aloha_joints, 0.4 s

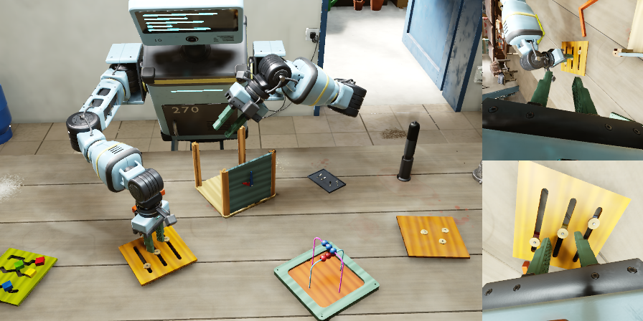R joints 117 17 -93 64 -91 84 -14, 628 -113 58, 0 0 -100, 88 -47 0, 38. L joints 123 44 -60 107 108 -76 -97, 503 92 356, 19 -67 -71, -19 69 -70, 34. Torso joints 350. Base. Camera 1652 130 1049, -82 1 -57, 2 100 -2
[2.153, 0.760, -1.045, 1.859, 1.878, -1.321, -1.693, 0.31, 2.043, 0.293, -1.626, 1.123, -1.597, 1.473, -0.244, 0.35, 0.350, 0.000, 0.000, 0.000]

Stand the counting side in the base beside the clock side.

[2.151, 0.762, -1.044, 1.859, 1.879, -1.321, -1.696, 0.31, 2.037, 0.294, -1.627, 1.126, -1.600, 1.466, -0.243, 0.35, 0.350, 0.000, 0.000, 0.000]
